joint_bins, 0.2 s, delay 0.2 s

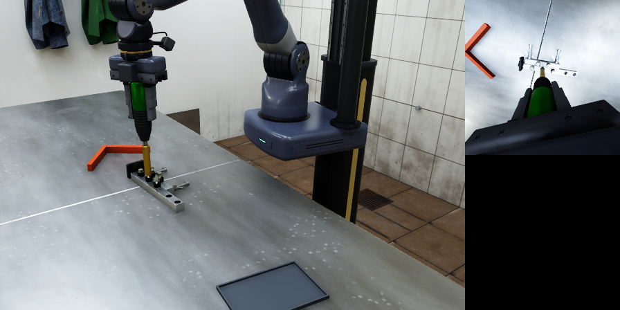R joints -26 42 62 0 77 -17, 543 238 945, -1 0 -100, -69 73 1, 36. Torso joints 430. Base. Camera 699 1122 1218, -35 -85 -39, -92 38 0

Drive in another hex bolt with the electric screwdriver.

128 127 129 128 127 128 0 128 128 128 128
